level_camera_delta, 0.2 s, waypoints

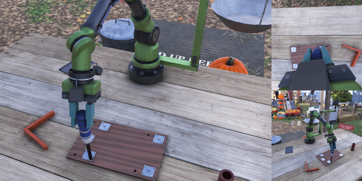R -159 543 520, -6 94 -35, -98 0 19, 34. Camera 1502, -1 64 77, 100 1 0

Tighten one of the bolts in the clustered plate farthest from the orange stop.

R500505501500500500466
